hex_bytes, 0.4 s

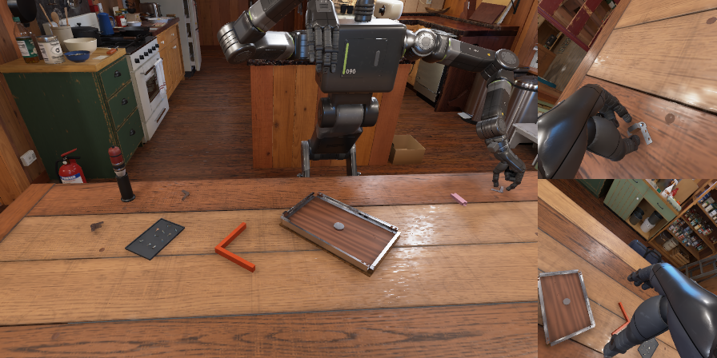R 140 177 809, 0 100 0, 5 0 -100, 96, tips 15 -12 123, 21 106 124, 4 106 125, -13 107 122, -28 104 102. L 855 637 947, 0 100 0, -84 0 54, 12, tips 15 -28 124, 15 -66 126, 6 -43 74, -9 -40 66, -22 -39 59. Base. Camera 658, 0 54 84, 100 0 0

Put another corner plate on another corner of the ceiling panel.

7FD7FC7FF8008008000008008008008008008008008008008008008008008008007FC802857800800800E02800800800800800800800800800800800800800800800800800800
